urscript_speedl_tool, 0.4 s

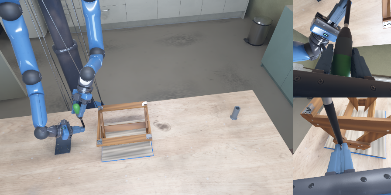R -411 1112 762, 77 50 41, 47 0 -88, 2. L -400 957 763, -32 76 -57, 88 1 -48, 38. Base. Camera 2051, -2 74 67, 100 3 0

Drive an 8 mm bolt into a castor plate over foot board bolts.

speedl(in_tool([-0.001, 0.001, 0.001, 0.00, 0.00, 0.00]), a=5) # right
rq_move(209) # right
speedl(in_tool([0.000, 0.000, 0.000, 0.00, 0.00, 0.00]), a=5) # left
rq_move(178) # left
set_base([0.000, 0.000, 0.000])
